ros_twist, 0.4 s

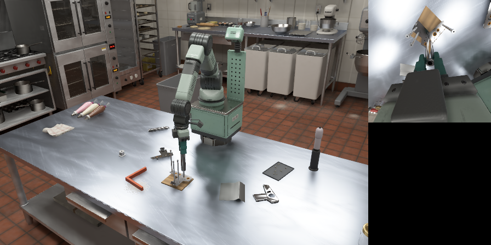R 463 90 177, 0 0 -100, -63 -77 0, 24. Camera 1507 891 947, -72 -54 -43, -59 81 -4

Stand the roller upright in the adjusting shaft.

twist: {linear: {x: -0.002, y: 0.001, z: -0.015}, angular: {x: 0.00, y: 0.00, z: 0.00}}
gripper: {position: 0.000}
